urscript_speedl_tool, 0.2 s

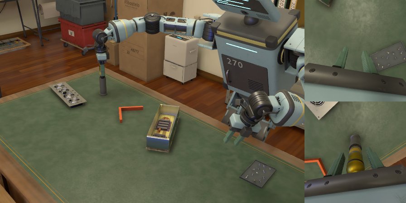R -273 774 1754, 0 100 0, -26 0 97, 57. L 325 755 1065, -32 92 22, 95 30 12, 36. Base. Camera 918, 1 48 88, 100 -2 0

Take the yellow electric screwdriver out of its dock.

speedl(in_tool([-0.001, -0.001, 0.053, 0.00, 0.00, 0.00]), a=5) # right
rq_move(123) # right
speedl(in_tool([0.000, 0.000, 0.000, 0.00, 0.00, 0.00]), a=5) # left
rq_move(171) # left
set_base([0.000, 0.000, 0.00])
